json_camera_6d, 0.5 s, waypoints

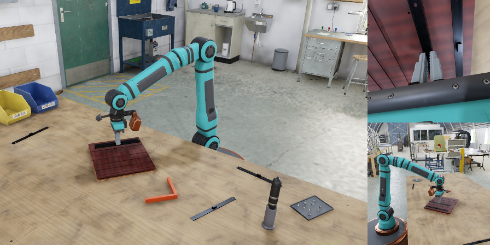R -327 95 1624, -5 90 43, -37 -42 83, 7. Base. Camera 858, 5 -90 -43
{"arm": {"position": [-0.327, 0.095, 1.624], "rotation": [-0.928, 0.119, -0.354, -0.370, -0.418, 0.830], "gripper": 0.007}, "base": [0.000, 0.000, 0.000]}

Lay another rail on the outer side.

{"arm": {"position": [-0.322, 0.103, 1.620], "rotation": [-0.935, 0.112, -0.337, -0.352, -0.423, 0.835], "gripper": 0.000}, "base": [0.000, -0.001, 0.000]}
